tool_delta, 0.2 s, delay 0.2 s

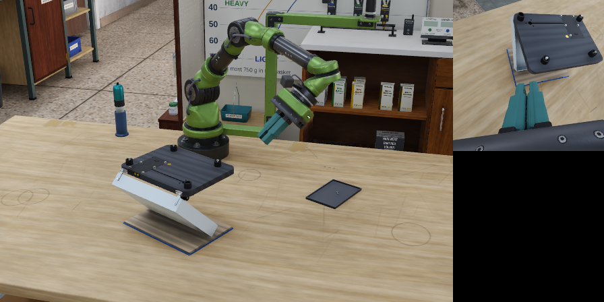R 91 595 1448, -69 68 -23, -61 -39 69, 6. Camera 840, 0 40 92, 100 1 0

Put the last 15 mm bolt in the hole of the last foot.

R575512573487530530494
